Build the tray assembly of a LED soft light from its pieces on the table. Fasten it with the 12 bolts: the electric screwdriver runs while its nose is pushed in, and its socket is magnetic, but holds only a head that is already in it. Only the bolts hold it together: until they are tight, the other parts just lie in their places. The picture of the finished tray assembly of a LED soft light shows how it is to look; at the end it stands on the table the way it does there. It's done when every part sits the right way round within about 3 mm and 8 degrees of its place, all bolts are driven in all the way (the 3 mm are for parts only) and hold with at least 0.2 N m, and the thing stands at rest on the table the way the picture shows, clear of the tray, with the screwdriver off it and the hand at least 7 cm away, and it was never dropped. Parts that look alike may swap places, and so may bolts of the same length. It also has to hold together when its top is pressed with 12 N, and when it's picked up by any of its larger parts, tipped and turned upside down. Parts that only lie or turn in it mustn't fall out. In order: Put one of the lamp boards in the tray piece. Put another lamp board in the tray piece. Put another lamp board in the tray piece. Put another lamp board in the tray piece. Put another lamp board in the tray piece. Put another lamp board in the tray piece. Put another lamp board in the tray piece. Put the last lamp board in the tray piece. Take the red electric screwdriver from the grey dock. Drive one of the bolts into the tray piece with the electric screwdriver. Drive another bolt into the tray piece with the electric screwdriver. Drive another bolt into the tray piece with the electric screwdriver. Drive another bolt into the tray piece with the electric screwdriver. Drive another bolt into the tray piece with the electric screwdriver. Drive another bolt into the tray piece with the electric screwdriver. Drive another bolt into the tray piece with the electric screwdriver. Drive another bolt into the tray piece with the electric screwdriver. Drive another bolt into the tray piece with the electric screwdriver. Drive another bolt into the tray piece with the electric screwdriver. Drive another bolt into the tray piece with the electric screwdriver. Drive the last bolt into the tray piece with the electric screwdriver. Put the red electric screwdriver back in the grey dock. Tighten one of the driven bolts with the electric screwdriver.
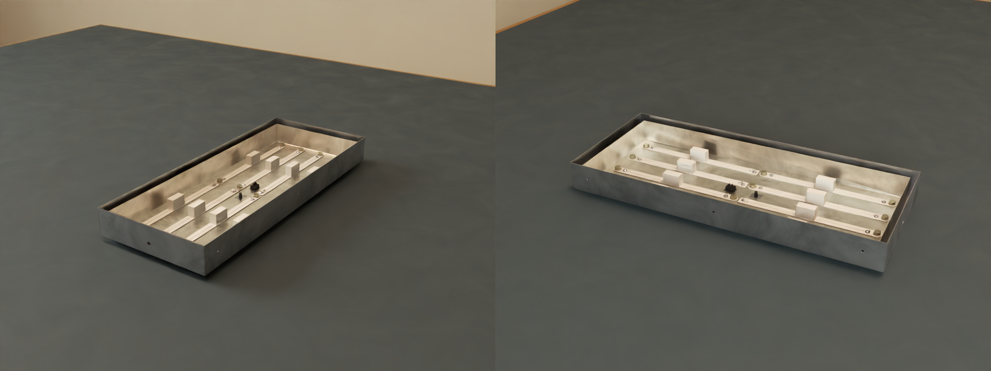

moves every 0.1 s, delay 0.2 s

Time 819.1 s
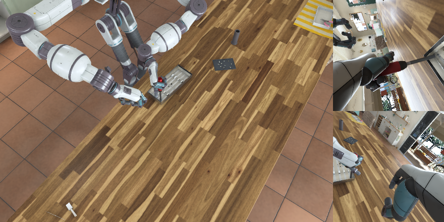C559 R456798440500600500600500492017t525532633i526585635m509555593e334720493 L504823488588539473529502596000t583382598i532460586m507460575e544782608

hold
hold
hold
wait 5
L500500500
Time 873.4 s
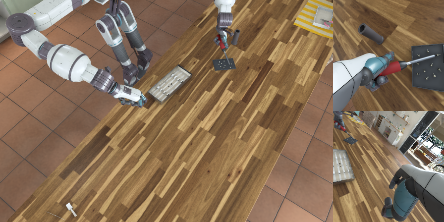C559 R457798440500600500600500492017t525532633i526585635m509555593e334720493 L581853598449583476443447437000t583382598i532460585m507460574e582739694

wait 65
L500500500
L500501499
L501503497
L502504496
L502504496
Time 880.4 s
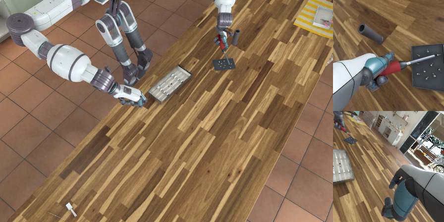C559 R456797440500600500600500492017t525532633i526585635m509555593e334720493 L581854597449583476443447437000t583382598i532460585m507460574e582740694

L502503496
L502501496
L501500497
L501500497
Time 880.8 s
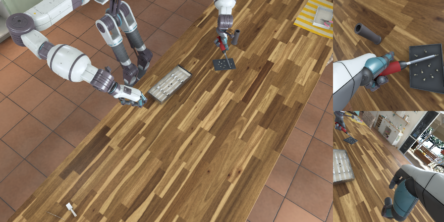C559 R456798440500600500600500492017t525532633i526585635m509555593e334720493 L582856595449582476443447437000t583382598i532460585m507460574e582741692

L501501497
L502501497
L502500497
L501500497
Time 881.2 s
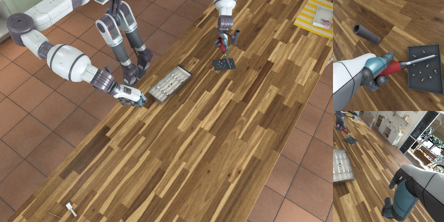C559 R456798440500600500600500492017t525532633i526585635m509555593e334720493 L582856594449583476443447437000t583382598i532460585m507460574e582741690

L501500498
L501500499
L501499499
L501499498
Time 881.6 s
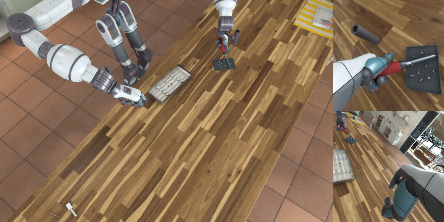C559 R456798440500600500600500492017t525532633i526585635m509555593e334720493 L583856593449583476443447437000t583382598i532460585m507460574e582742689

L501498498
L501498499
L501498499
L501497500
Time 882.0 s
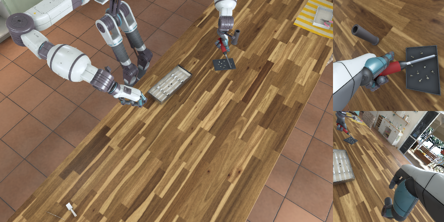C559 R456797441500600500600500492017t525532633i526585635m509555593e334720493 L583856593449583476443447437000t583382598i532460585m507460574e582742689

L500496500
L499495502
L498494503
L498492504e500493503
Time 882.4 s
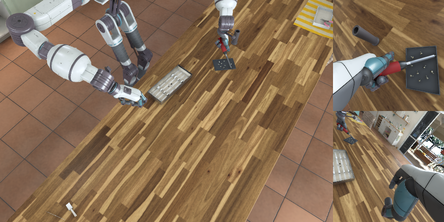C559 R456798440500600500600500492017t525532633i526585635m509555593e334720493 L583855593449583476443447437000t583382598i532460585m507460574e582741689

L497490505
L497490505
L497494505
L499495503
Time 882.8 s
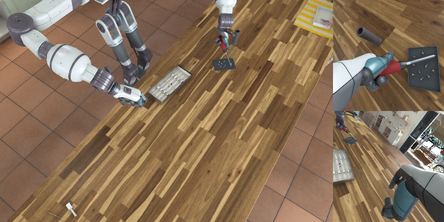C559 R456797440500600500600500492017t525532633i526585635m509555593e333719493 L582852594449583476443447437000t583382598i532460585m507460574e582739691

hold
hold
hold
hold
